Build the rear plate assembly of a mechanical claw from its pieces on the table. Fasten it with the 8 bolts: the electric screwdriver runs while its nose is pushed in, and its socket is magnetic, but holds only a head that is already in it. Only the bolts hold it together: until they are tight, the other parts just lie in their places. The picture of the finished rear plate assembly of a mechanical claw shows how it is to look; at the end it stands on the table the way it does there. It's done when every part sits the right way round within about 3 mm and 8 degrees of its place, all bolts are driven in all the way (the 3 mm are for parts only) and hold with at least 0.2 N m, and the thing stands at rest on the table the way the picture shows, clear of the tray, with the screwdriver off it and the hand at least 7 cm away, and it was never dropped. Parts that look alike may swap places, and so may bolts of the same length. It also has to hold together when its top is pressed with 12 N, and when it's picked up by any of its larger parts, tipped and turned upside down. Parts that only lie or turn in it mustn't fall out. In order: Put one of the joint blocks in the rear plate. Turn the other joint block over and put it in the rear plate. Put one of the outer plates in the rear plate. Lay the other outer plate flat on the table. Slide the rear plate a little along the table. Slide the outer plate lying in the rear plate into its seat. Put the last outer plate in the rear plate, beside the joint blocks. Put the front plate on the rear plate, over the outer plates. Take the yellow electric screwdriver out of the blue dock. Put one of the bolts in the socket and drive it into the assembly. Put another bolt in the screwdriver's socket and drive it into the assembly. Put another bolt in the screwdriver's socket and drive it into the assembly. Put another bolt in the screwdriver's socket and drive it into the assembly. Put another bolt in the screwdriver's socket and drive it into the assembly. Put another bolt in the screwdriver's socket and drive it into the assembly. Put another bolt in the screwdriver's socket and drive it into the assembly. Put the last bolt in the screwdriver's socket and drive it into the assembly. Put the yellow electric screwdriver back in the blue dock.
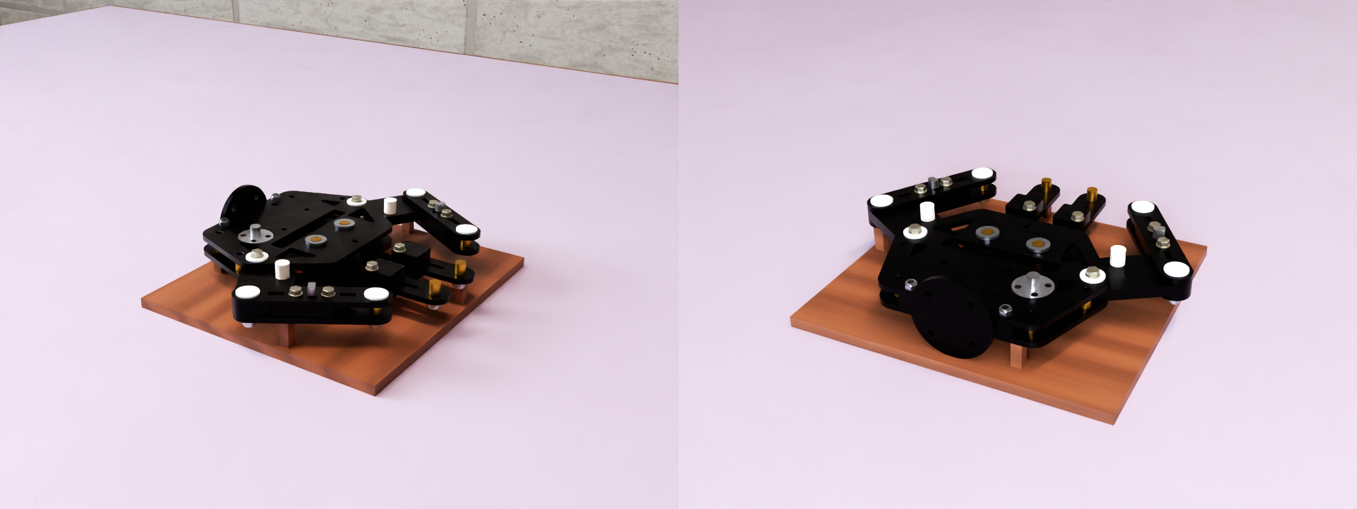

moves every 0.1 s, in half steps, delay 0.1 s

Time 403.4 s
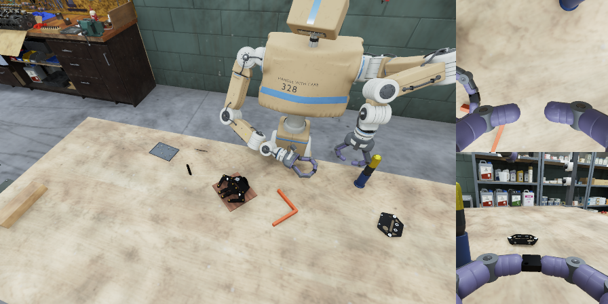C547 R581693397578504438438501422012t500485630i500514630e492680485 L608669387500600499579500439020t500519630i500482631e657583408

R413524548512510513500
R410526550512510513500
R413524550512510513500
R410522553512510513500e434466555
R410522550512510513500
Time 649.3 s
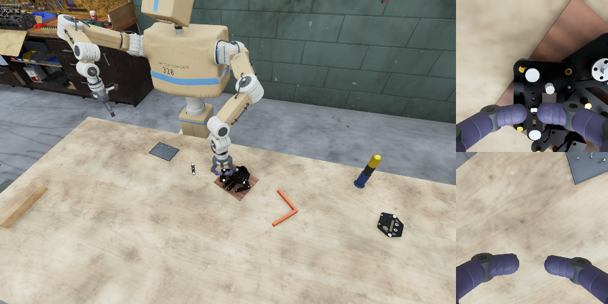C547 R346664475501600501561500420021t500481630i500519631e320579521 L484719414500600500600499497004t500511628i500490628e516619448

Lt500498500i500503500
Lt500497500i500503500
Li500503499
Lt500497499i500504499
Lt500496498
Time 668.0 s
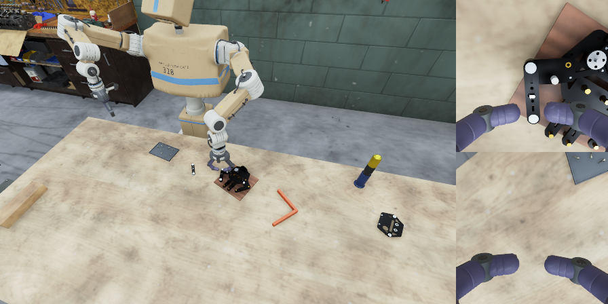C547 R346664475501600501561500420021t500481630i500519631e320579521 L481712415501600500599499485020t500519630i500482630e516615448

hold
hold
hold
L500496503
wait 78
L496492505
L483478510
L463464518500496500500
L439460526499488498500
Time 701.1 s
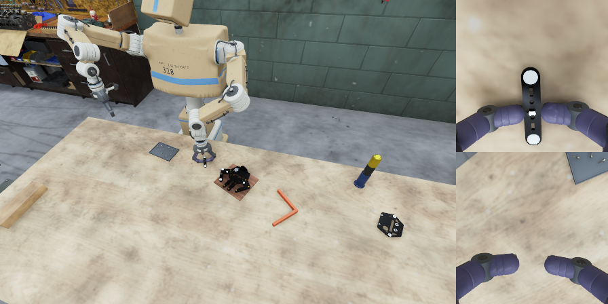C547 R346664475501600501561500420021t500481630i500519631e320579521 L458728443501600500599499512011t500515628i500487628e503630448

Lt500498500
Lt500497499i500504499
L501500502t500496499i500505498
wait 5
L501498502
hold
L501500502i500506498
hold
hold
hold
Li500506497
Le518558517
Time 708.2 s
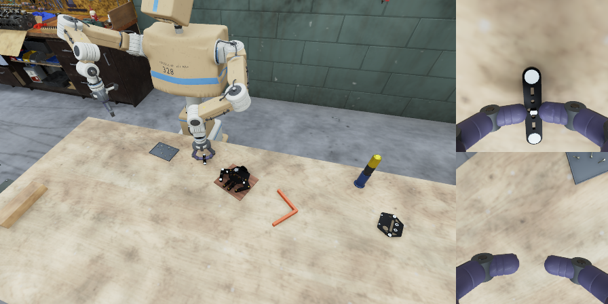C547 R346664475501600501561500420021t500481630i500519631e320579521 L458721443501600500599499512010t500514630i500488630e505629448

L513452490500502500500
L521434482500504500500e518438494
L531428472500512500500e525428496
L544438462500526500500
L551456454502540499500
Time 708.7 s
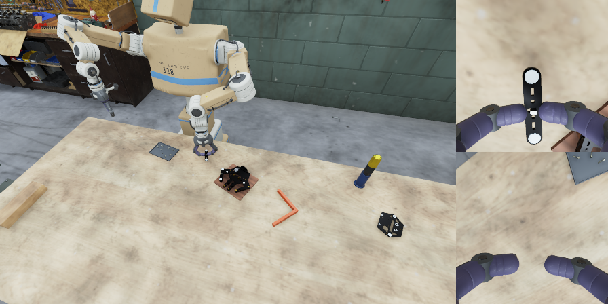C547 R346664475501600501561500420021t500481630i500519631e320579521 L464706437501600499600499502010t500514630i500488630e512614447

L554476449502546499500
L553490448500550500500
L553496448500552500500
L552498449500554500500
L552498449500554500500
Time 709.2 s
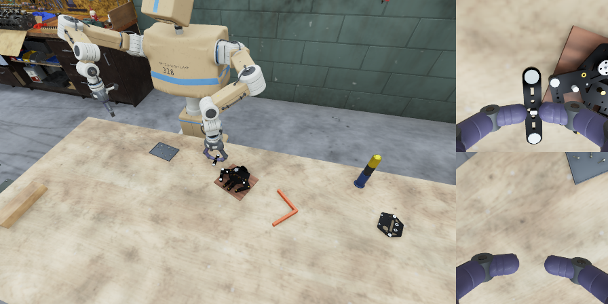C547 R346664475501600501561500420021t500481630i500519631e320579521 L478704423500600500591500458010t500514630i500488630e519610449

L553498448500554500500
L552498449497554500500
L553498450497552500500
L550496450499552498500
L552500449500552500500
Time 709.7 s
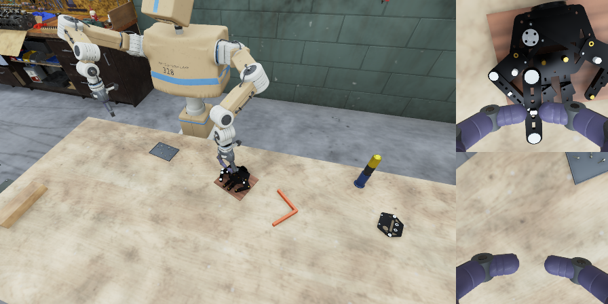C547 R346664475501600501561500420021t500481630i500519631e320579521 L491704409500600500561500421010t500514630i500488630e520609449

L553510448498552501500e475526494
Re502498493 L553524450497546500500
L552544459499534498500
L542556469499520498500
L526544478497510500500
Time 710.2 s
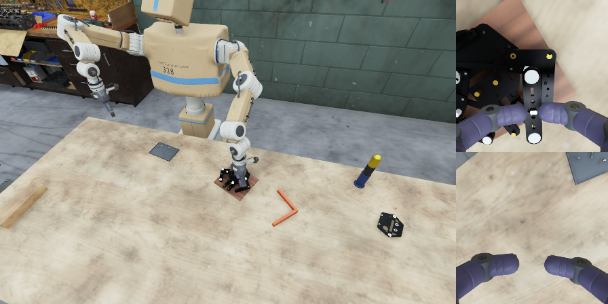C547 R346664475501600501561500420021t500481630i500519631e320578521 L504712397499600501531501405010t500514630i500488630e512619447

L514532489
L506514498
L500502503
hold
hold
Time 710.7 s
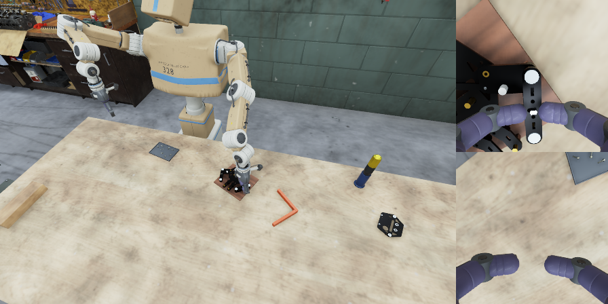C547 R346664475501600501561500420021t500481630i500519631e320578521 L506717395499600500529500404010t500514630i500488630e507625448

hold
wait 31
Li500505498
hold
hold
L500500507t500495497i500507497
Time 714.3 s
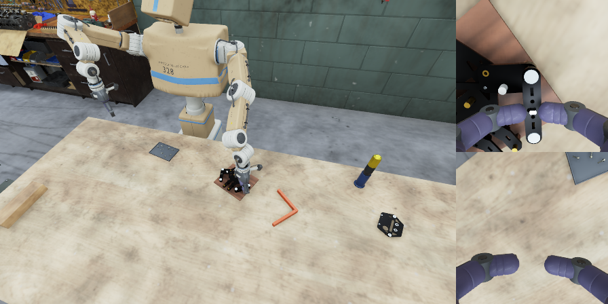C547 R346664475501600501561500420021t500481630i500519631e320578521 L506717395499600499529500404010t500514630i500487630e507625448

L500504510497500500500
L500504510
L499502508
L499502506
L499500506
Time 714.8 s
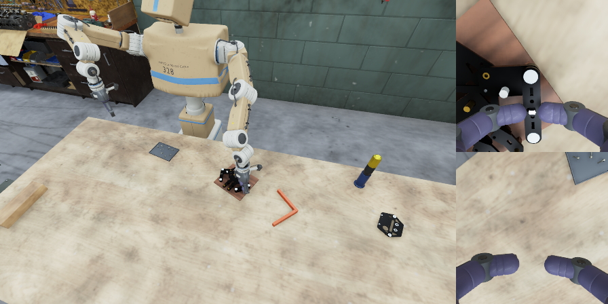C547 R346664475501600501561500420021t500481630i500519631e320578521 L506719395500600498529499404010t500513630i500487631e509625448

L499498506i500508496
L499498506
hold
hold
hold
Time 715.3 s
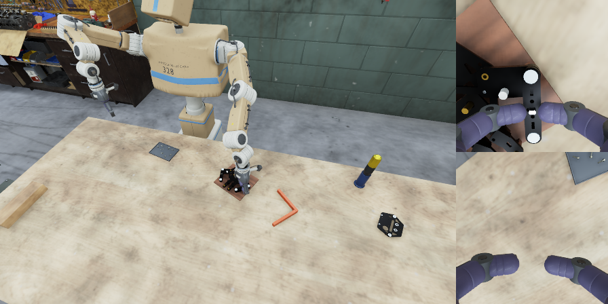C547 R346664475501600501561500420021t500481630i500519631e320578521 L506719395500600498529499404010t500514630i500487630e509626448

L500498507
hold
L499498506
hold
hold
L499498506
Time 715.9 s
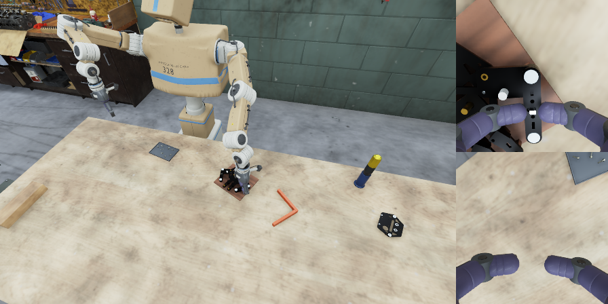C547 R346664475501600501561500420021t500481630i500519631e320578521 L506720395500600498529499404010t500514630i500488630e509626448

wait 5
Lt500495498
hold
hold
Li500508495
Lt500496498i500507496
Lt500498499i500503498
Lt500501500i500499500
Lt500503500i500497500
Lt500504500
Lt500502500i500497500
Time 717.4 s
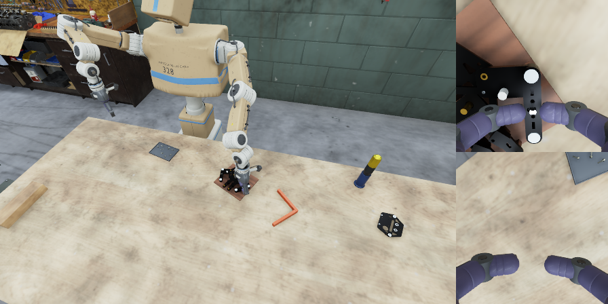C547 R346664475501600501561500420021t500481630i500519631e320578521 L505720395500600498529499404014t500516630i500486630e508626448

hold
L502494506
L502490506t500501500i500498500
L500482507
L500470507t500502500i500498500
L502466506
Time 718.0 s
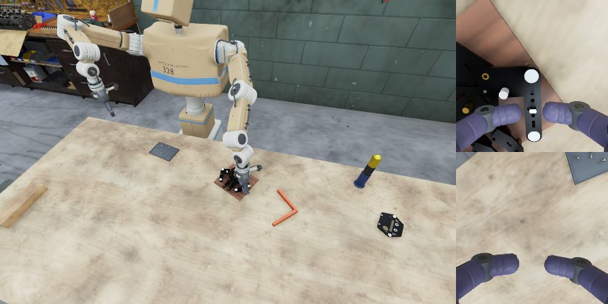C547 R346664475501600501561500420021t500481630i500519631e320578521 L505718395500600498529498404018t500518630i500483630e511623448

L500468507
L500478507
hold
hold
hold
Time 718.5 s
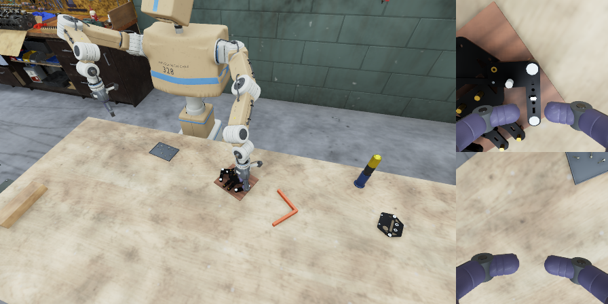C547 R346664475501600501561500420021t500481630i500519631e320578521 L506713395500600498529498404020t500519630i500482630e513620448

hold
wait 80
L495488506498498501500i500499500
L484474512
L467462520500486500500t500508501i500492500
L449458526502462499500t500508500
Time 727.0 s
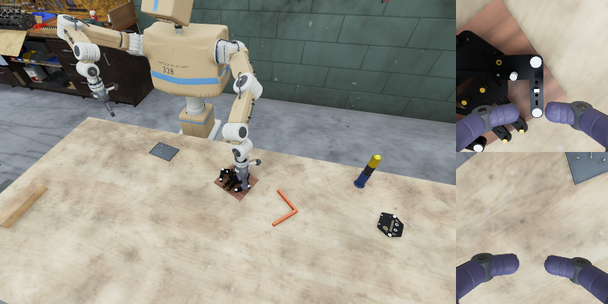C547 R346664475501600501561500420021t500481630i500519631e320578521 L502709397499600498533498406025t500521630i500480630e515616448

L440464530503442500500t500510501i500491500
L442478529501430502500t500511504i500488505
L446490528501424502500t500505501i500493502
L449494526503422500500t500506507i500488514
L450494523503422500500t500507508i500488513e472502496
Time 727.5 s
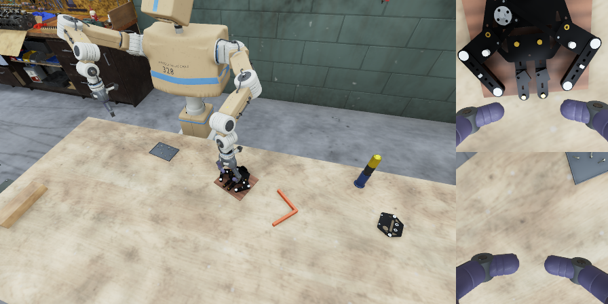C547 R346664475501600501561500420021t500481630i500519631e320578521 L488704402500600498582499443053t500534634i500465637e514615448

Re502502496 L451496524500422500500t500521512i500481510
L451498524500424500500t500509507i500495503e470494497
L451494522501426502500t500512504i500488501
L461502522503436500500t500499500i500498500e470506497
Re502498496 L469496516500452500500t500514500i500487500
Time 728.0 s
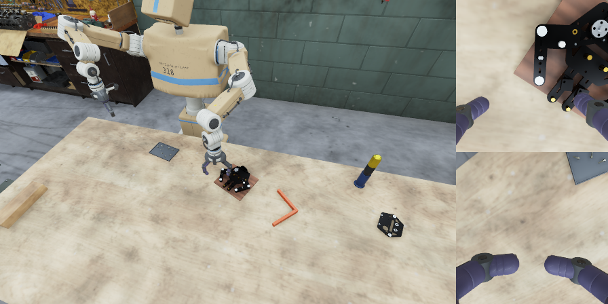C547 R346664475501600501561500420021t500481630i500519631e320579521 L476704407501600499600499500087t500551646i500447647e509614447

L484496512500470500500t500514500i500487499
L490494507
Lt500507500i500494500
hold
hold
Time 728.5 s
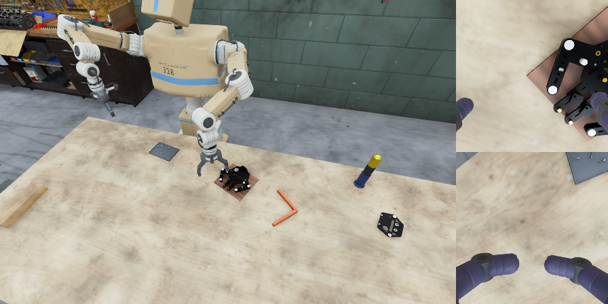C547 R346664475501600501561500420021t500481630i500519631e320579521 L473704408501600500598499518118t500567646i500433647e506614447

hold
hold
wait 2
B500501500
B500506500
B500512500
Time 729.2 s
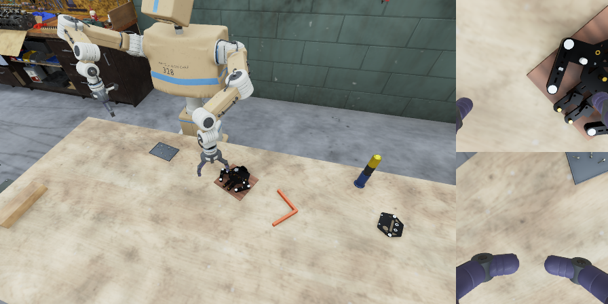C547 R346664475501600501561500420021t500481630i500519631e321579521 L474704408501600500598499518118t500568646i500433647e507614447

B500518500
B500525500
B500531500
B500537500
B501542500
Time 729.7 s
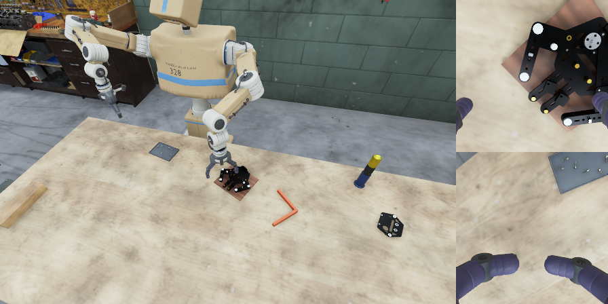C547 R360664471501600501561500420021t500481630i500519631e335579516 L488704404501600500598499518118t500568646i500433647e521614442

B501547499
B500552499
B500556500
B500561500
B500565500
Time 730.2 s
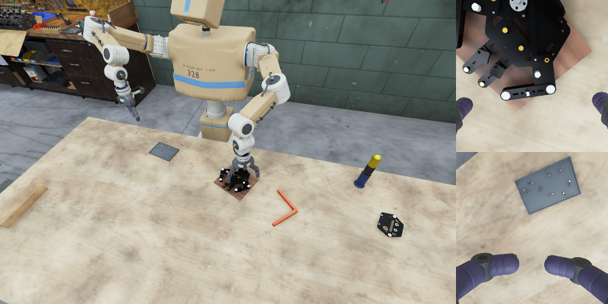C547 R386664462501600501560500420021t500481630i500519631e361579508 L514704396501600500598499518118t500568646i500433647e547614434

B500568500
B501571500
B501572500
B500573500
B500576499
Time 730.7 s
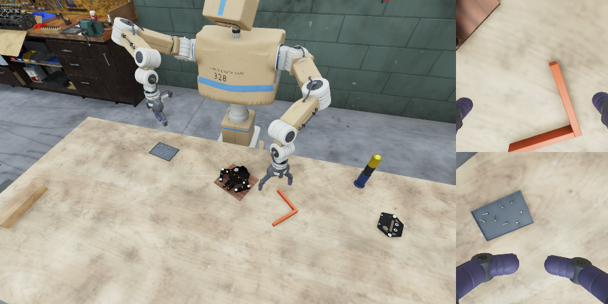C547 R422664451501600501560500420021t500481630i500519631e396579497 L549704384501600500598499518118t500568646i500433647e583614423

B501576499
B501576500
B500576500
B500576500
B500572500
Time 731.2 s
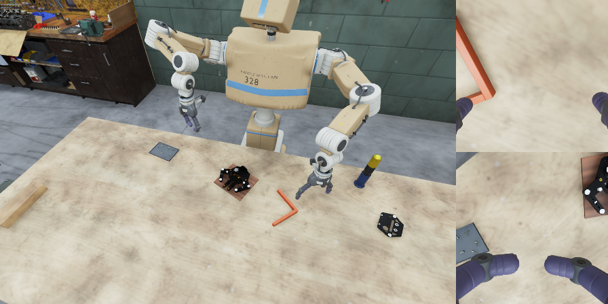C547 R457664440501600501560500420021t500481630i500519631e427579487 L584704373501600500598499518118t500568646i500433647e613614413

B501572500
B501568500
B500566499
B500563499
B500558500
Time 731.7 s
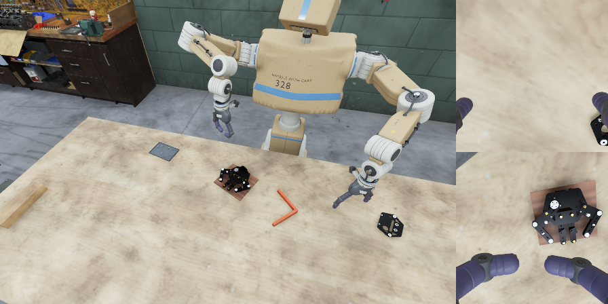C547 R491664429501600501560500420021t500481630i500519631e462579476 L618704362501600500598499518118t500568646i500433647e648614401

B500555500
B500550500
B501544500
B501539500
B500533500
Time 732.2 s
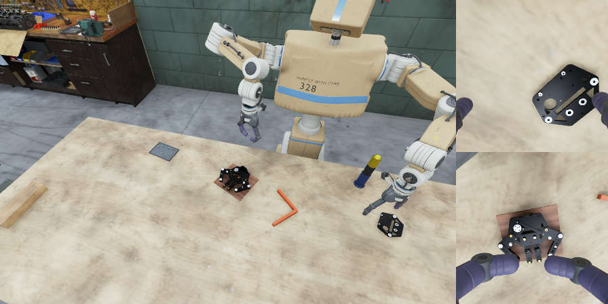C547 R517664421501600501560500420021t500481630i500519631e489579468 L644704354501600500598499518118t500568646i500433647e675614393

B500527500
B500521500
B500515500
B500509500
hold
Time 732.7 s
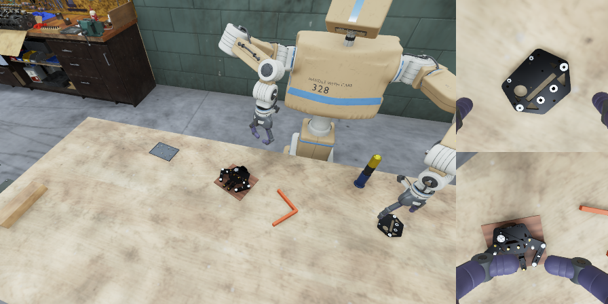C547 R528664418501600501560500420021t500481630i500519631e502579464 L655704350501600500598499518118t500568646i500433647e688614389

hold
hold
hold
hold
hold
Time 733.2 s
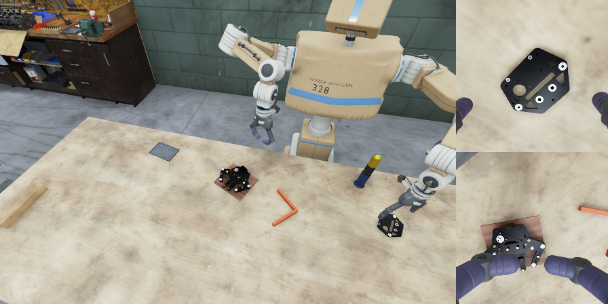C547 R528664418501600501560500420021t500481630i500519631e502579464 L655704350501600500598499518118t500568646i500433647e688614389

hold
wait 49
L501502502
L503516500
L504530499
L506536498
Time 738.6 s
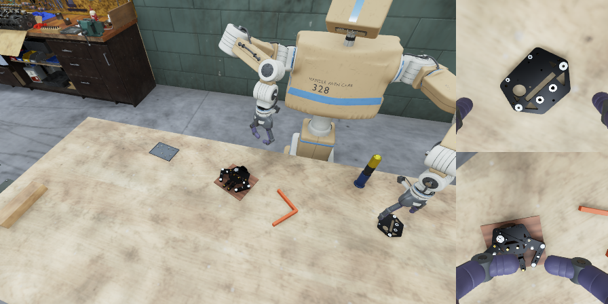C547 R528664418501600501560500420021t500481630i500519631e502579464 L655706350501600500598499518118t500568646i500433647e687616389

L505538496
L502540496
L502540496
L504542495
L503536498498500501500
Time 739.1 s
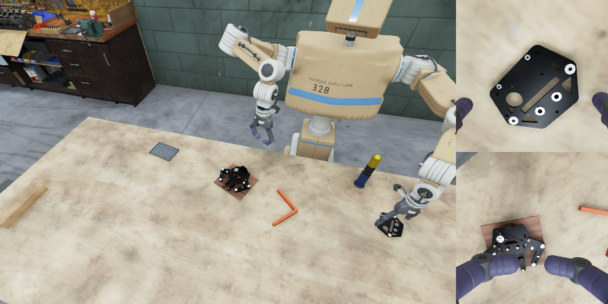C547 R528664418501600501560500420021t500481630i500519631e502579464 L656717348501600500598499518118t500568646i500433647e683622389

L504528502
L502516503
L502506503
hold
hold
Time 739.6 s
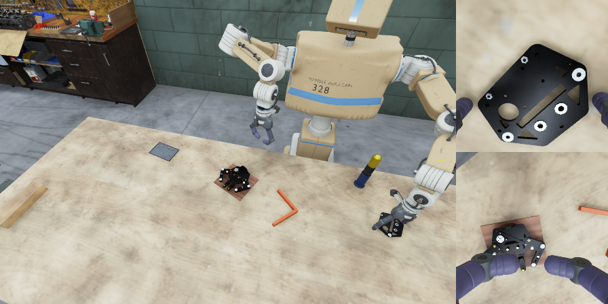C547 R528664418501600501560500420021t500481630i500519631e502579464 L656723348501600500598499518118t500568646i500433647e681627390

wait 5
Lt500498500i500501500
L502500503t500494501i500507502
Lt500491502i500513503
Lt500491502i500513503
L501500504
Lt500493501i500511502
hold
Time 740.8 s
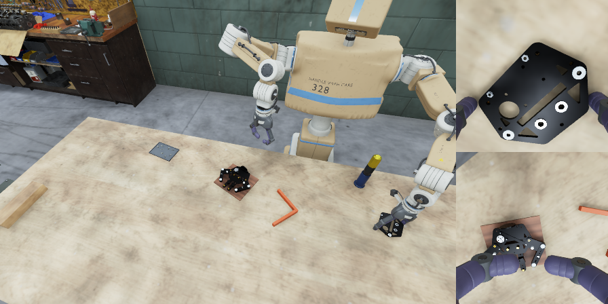C547 R528664418501600501560500420021t500481630i500519631e502579464 L656723347500600500598500518109t500563647i500438648e681627390

L504500505i500510501
Lt500494500i500510501
Lt500494500i500510501
Lt500493501i500510501
Lt500494501i500511501
Lt500493501i500512501
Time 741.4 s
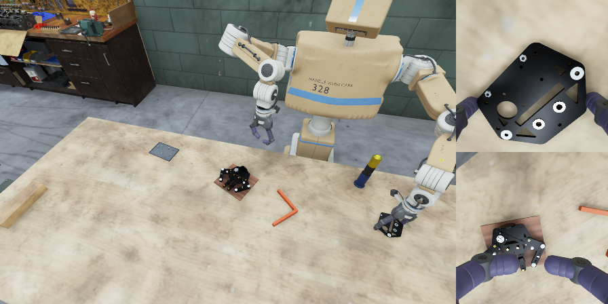C547 R528664418501600501560500420021t500481630i500519631e502579464 L656723347500600500598500518103t500560647i500440648e681627390

Lt500493500
hold
Li500512501
Lt500493501
Li500513501
Lt500492501
Le489526506
hold
Li500513501
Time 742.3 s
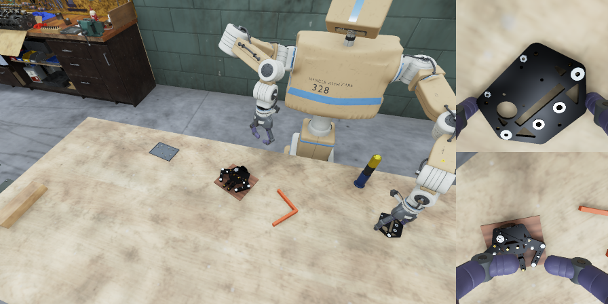C547 R528664418501600501560500420021t500481630i500519631e502579464 L656723347500600500598500518102t500559647i500440647e681630390

L502498506
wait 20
Lt500494500i500511501
L502498506t500498500i500504500
L502498509t500501500i500499500
L502496509502498499500t500503500i500497500
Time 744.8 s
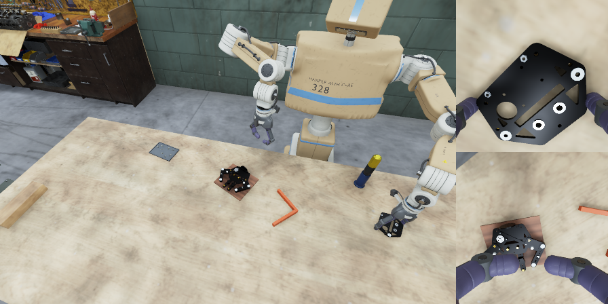C547 R528664418501600501560500420021t500481630i500519631e502579464 L656723348500600500598500518104t500560646i500439647e682630390

L502496506t500505500i500495500
Lt500507500i500493500
Lt500505500i500496500
hold
hold
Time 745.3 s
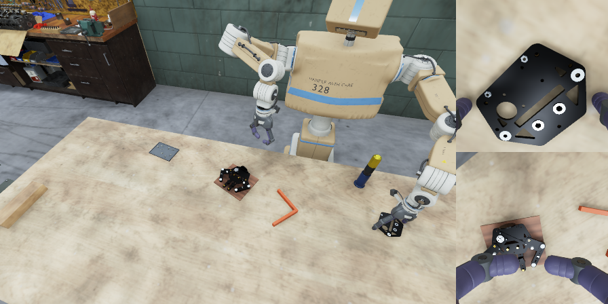C547 R528664418501600501560500420021t500481630i500519631e502579464 L656723348501600501598499519119t500568646i500432647e681630390

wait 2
L502494503
L502490503
L502486506
L502484506
L504488505
hold
